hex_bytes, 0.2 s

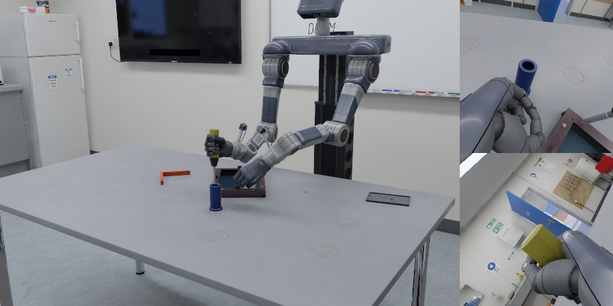R -76 387 1714, -13 -27 -95, -97 -15 18, 0, tips 36 64 102, 20 35 71, 6 34 71, -9 29 68, -21 28 66. L 15 523 1665, -52 65 55, 62 -15 77, 0, tips 17 -41 107, 19 -51 108, 6 -44 69, -10 -42 61, -21 -40 55. Base. Camera 602, -1 24 97, 100 2 0

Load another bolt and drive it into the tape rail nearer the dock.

7C77F786D81A7747F2FFF800800800800800800800800800800800800800800800800800800800800800FFF800800800800800800800800800800800800800800800800800800
